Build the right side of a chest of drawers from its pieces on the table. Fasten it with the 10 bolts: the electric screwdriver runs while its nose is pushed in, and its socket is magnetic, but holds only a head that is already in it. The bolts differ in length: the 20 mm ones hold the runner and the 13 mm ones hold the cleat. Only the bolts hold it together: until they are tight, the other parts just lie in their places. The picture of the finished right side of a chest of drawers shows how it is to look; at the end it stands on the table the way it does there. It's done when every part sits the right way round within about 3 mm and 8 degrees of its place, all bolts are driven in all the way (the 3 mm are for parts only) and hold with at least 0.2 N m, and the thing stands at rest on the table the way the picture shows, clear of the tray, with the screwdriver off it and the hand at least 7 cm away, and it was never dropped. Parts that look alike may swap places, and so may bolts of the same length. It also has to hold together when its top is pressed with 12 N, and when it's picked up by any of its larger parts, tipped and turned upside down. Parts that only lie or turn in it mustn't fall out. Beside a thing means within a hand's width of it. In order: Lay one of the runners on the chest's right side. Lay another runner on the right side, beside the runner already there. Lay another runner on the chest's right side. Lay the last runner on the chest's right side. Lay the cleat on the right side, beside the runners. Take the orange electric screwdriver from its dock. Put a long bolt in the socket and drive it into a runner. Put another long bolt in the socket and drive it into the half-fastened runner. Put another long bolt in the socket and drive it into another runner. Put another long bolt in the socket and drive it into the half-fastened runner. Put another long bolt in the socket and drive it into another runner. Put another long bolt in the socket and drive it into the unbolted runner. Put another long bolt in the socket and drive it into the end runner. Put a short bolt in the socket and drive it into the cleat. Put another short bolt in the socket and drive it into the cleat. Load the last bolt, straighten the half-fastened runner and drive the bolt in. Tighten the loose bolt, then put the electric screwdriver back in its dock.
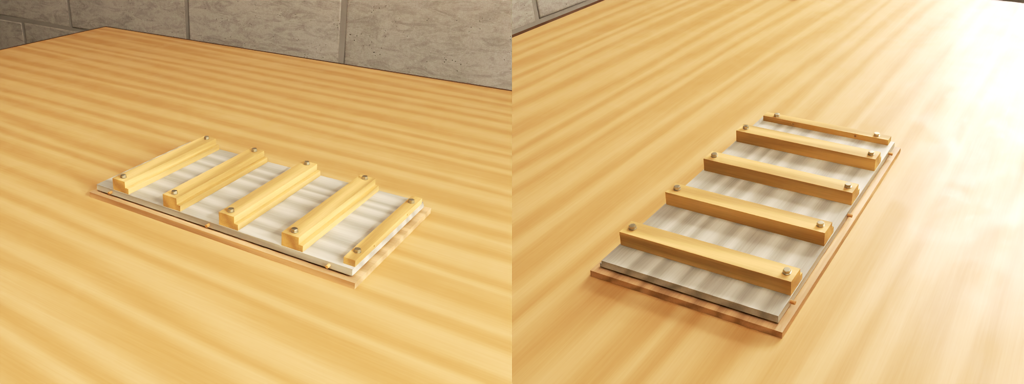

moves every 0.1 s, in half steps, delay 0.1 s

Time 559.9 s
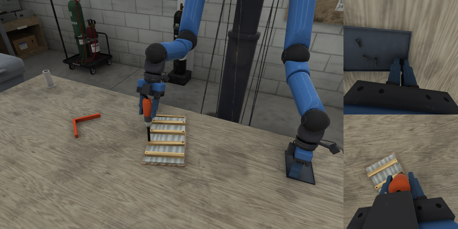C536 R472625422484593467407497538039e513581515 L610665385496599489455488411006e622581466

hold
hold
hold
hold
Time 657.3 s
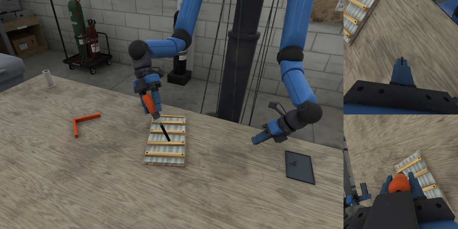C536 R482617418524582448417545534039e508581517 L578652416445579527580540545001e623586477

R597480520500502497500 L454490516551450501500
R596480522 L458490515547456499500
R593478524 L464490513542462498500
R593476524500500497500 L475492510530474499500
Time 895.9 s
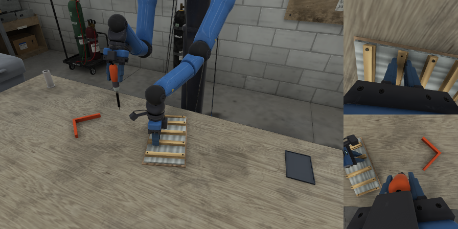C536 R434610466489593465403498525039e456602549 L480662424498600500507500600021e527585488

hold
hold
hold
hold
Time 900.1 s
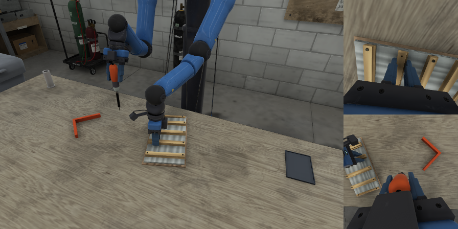C536 R434610466489593465403498525039e456602549 L480662424498600500507500600021e527585488

hold
hold
hold
hold
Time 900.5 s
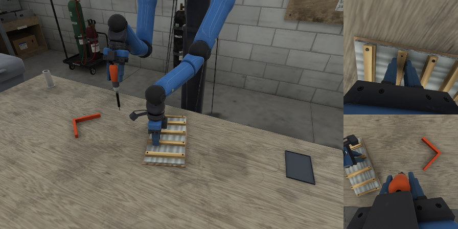C536 R434610466489593465403498525039e456602549 L480662424498600500507500600021e527585488

hold
hold
hold
hold
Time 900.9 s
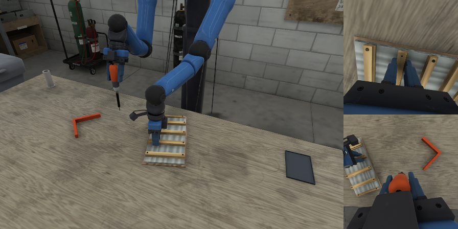C536 R434610466489593465403498525039e456602549 L480662424498600500507500600021e527585488

hold
hold
hold
hold
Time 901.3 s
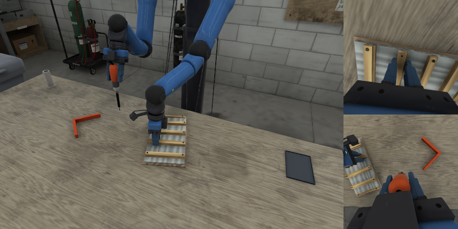C536 R434610466489593465403498525039e456602549 L480662424498600500507500600021e527585488

hold
hold
hold
hold
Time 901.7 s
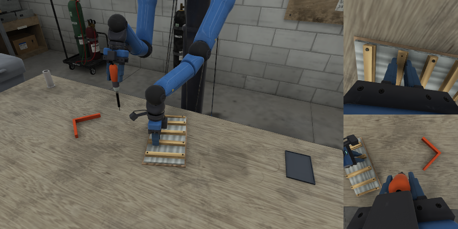C536 R434610466489593465403498525039e456602549 L480662424498600500507500600021e527585488

hold
hold
hold
hold
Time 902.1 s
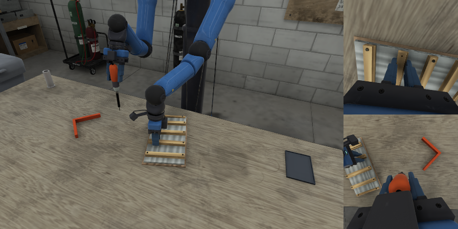C536 R434610466489593465403498525039e456602549 L480662424498600500507500600021e527585488

hold
hold
hold
hold
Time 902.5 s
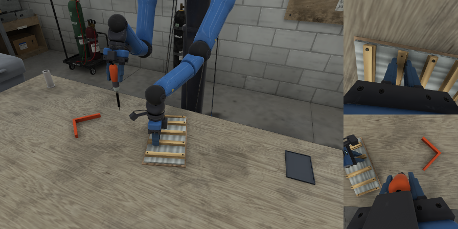C536 R434610466489593465403498525039e456602549 L480662424498600500507500600021e527585488

hold
hold
hold
hold
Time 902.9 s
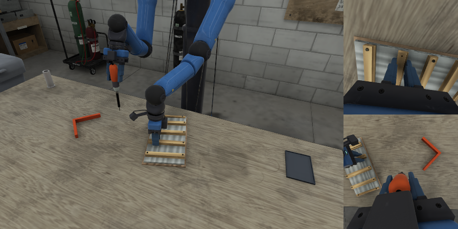C536 R434610466489593465403498525039e456602549 L480662424498600500507500600021e527585488

hold
hold
hold
hold
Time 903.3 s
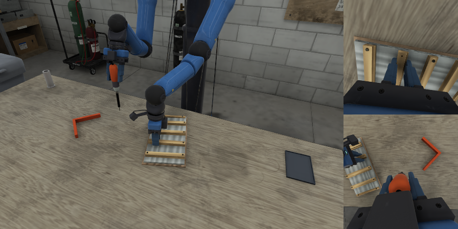C536 R434610466489593465403498525039e456602549 L480662424498600500507500600021e527585488

hold
hold
hold
hold
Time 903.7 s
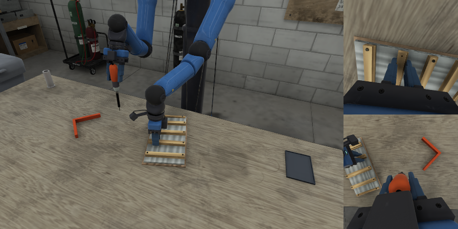C536 R434610466489593465403498525039e456602549 L480662424498600500507500600021e527585488

hold
L501500502
hold
L500500500500498497500
L498502501
L500502503500500497500
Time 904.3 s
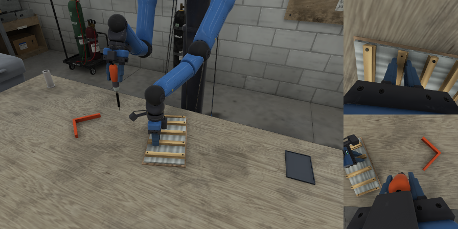C536 R434610466489593465403498525039e456602549 L480662424499600500507500600021e526585488

L500502503
hold
L501502502500498500500
L500504500
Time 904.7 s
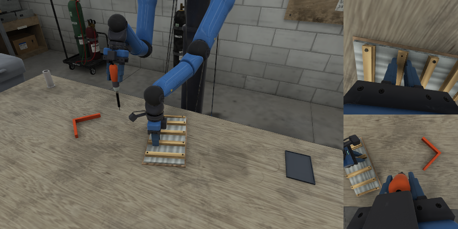C536 R434610466489593465403498525039e456602549 L480662424500600500507500600021e526584487

L498504501
hold
hold
hold
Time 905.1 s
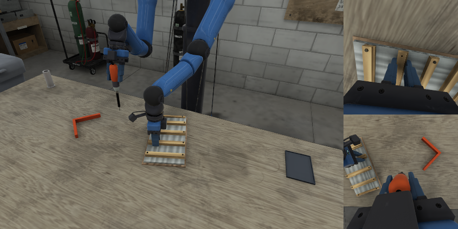C536 R434610466489593465403498525039e456602549 L480662424501600500507500600021e525583487

hold
hold
hold
hold
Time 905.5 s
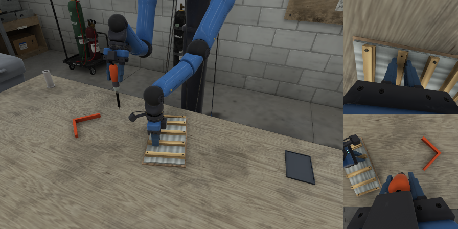C536 R434610466489593465403498525039e456602549 L480662424501600500507500600021e525583487

hold
hold
hold
hold
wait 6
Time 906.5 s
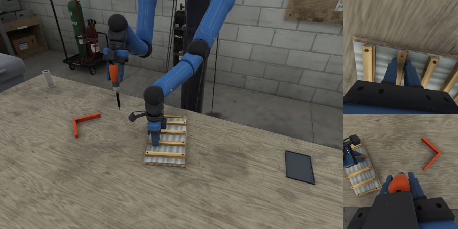C536 R434610466489593465403498525039e456602549 L480662424501600500507500600021e525583487

hold
hold
hold
hold
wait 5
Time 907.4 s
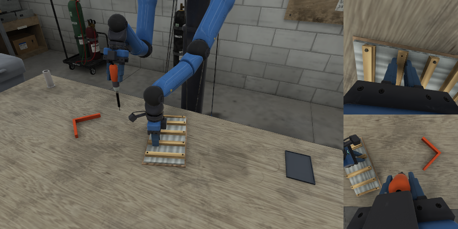C536 R434610466489593465403498525039e456602549 L480662424501600500507500600021e525583487

hold
hold
hold
hold
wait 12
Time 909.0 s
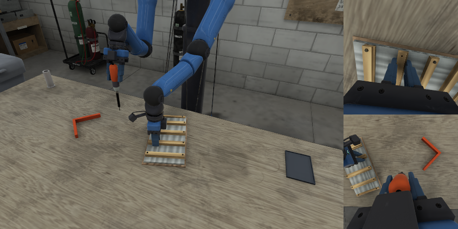C536 R434610466489593465403498525039e456602549 L480662424501600500507500600021e525583487

hold
hold
hold
hold
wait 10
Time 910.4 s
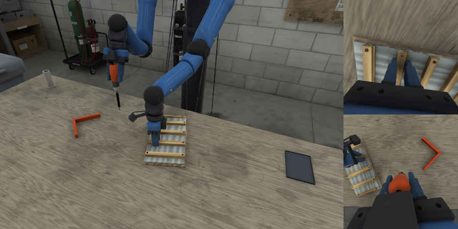C536 R434610466489593465403498525039e456602549 L480662424501600500507500600021e525583487

hold
hold
hold
hold
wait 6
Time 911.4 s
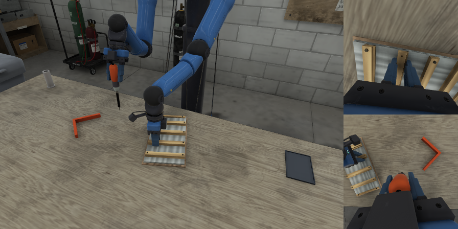C536 R434610466489593465403498525039e456602549 L480662424501600500507500600021e525583487

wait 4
L500502500
L500500500
L501500502500500500519
hold
hold
hold
